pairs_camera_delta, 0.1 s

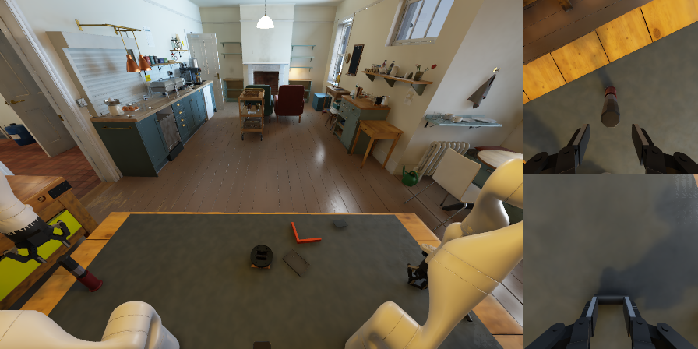R 672 460 746, 0 82 58, 88 27 -38, 34. L -729 265 610, 0 82 58, 43 -52 74, 57. Camera 843, 0 -82 -58

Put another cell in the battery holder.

R: position x=-1 y=+3 z=-1 rotation rx=+0.0 ry=-0.1 rz=+0.1 | L: position x=+0 y=+0 z=+0 rotation rx=+0.1 ry=+0.0 rz=+0.0
